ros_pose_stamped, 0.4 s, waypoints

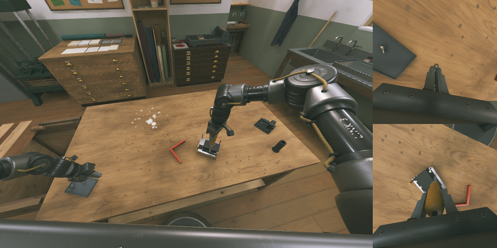R 547 -138 218, 0 0 -100, -74 67 0, 34. L 362 515 73, 17 -28 -94, 39 -86 33, 4. Base. Camera 127 3 801, 66 2 -75, 3 -100 0
right_pose: {position: {x: 0.5470, y: -0.1380, z: 0.2181}, orientation: {x: -0.406, y: 0.914, z: 0.001, w: 0.002}}
right_gripper: {position: 0.0340}
left_pose: {position: {x: 0.3624, y: 0.5151, z: 0.0728}, orientation: {x: 0.963, y: 0.212, z: 0.053, w: 0.158}}
left_gripper: {position: 0.0039}
base: {forward: 0.0000, left: 0.0000, turn_left: 0.000}

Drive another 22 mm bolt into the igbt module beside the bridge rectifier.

right_pose: {position: {x: 0.5482, y: -0.1382, z: 0.2137}, orientation: {x: -0.406, y: 0.914, z: 0.002, w: 0.006}}
right_gripper: {position: 0.0000}
left_pose: {position: {x: 0.3814, y: 0.4086, z: 0.0777}, orientation: {x: 0.958, y: 0.057, z: 0.130, w: 0.251}}
left_gripper: {position: 0.0001}
